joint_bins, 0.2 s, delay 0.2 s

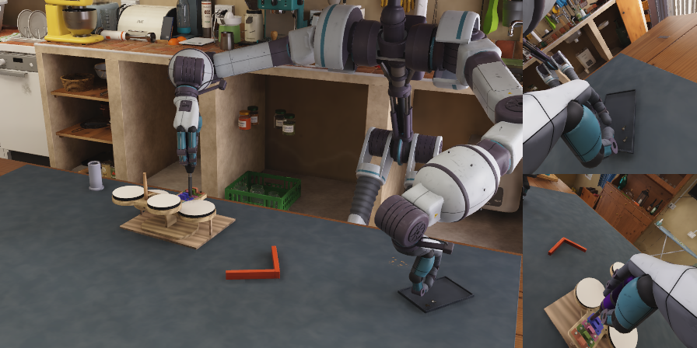R joints 46 74 -12 118 72 -65 11, 645 -418 958, 0 1 -100, 94 34 1, 25, tips 22 36 153, 33 81 155, 9 82 154. L joints 107 29 -97 58 101 -110 -156, 770 281 789, -2 4 -100, 99 -11 -3, 0, tips 24 -45 133, 27 -72 135, 9 -54 93. Torso joints 419. Base. Camera 2017 472 1547, -84 -41 -37, -44 90 0

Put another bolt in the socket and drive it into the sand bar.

126 129 129 129 128 129 129 20 128 128 128 128 128 128 128 128 128 128 128 128 128 128 128 128 0 128 128 128 128 128 128 128 128 128 128 128 128 128
